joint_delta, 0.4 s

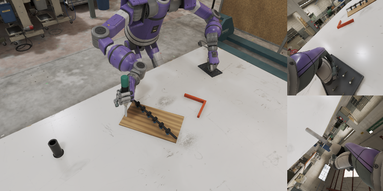R joints 104 69 -88 88 -10 -74 14, 588 -600 1008, -1 -100 1, 100 -1 0, 0, tips 35 63 103, 20 37 69, 6 36 68, -9 33 63. L joints 47 61 -42 124 37 -53 29, 442 193 760, 3 -1 -100, -90 44 -3, 0, tips 18 -41 105, 19 -54 106, 7 -44 63, -10 -43 56. Torso joints 369. Base. Camera 1149 -800 1596, -61 39 -69, 53 85 1

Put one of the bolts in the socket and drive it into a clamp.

R501501501502503501499500t499501499i501510489m500506489r499510491 L512510509518519482503500t501497499i501504498m500500500r500500500 B500500500
